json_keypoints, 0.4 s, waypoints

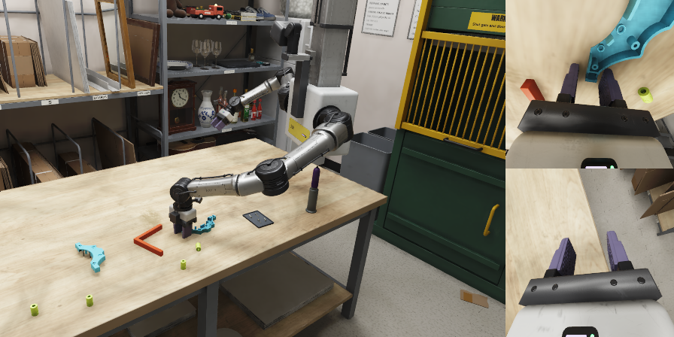R 289 -655 135, 71 14 -69, 20 -98 0, 50. L 639 237 16, 0 0 -100, -54 84 0, 34. Base. Camera 863 1519 834, -32 -86 -39, -94 32 7
{"right": {"points": [203.8, -672.2, 217.7, 281.9, -620.6, 134.8, 295.9, -689.5, 135.0]}, "left": {"points": [639.0, 237.6, 135.7, 624.6, 260.0, 15.6, 653.4, 214.5, 15.7]}, "base": [0.0, 0.0, 0.000]}

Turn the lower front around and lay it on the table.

{"right": {"points": [203.8, -672.1, 217.6, 281.9, -620.5, 134.8, 296.0, -689.4, 135.0]}, "left": {"points": [638.9, 237.6, 133.7, 626.9, 256.4, 13.6, 651.1, 218.1, 13.8]}, "base": [-0.2, 0.2, 0.000]}
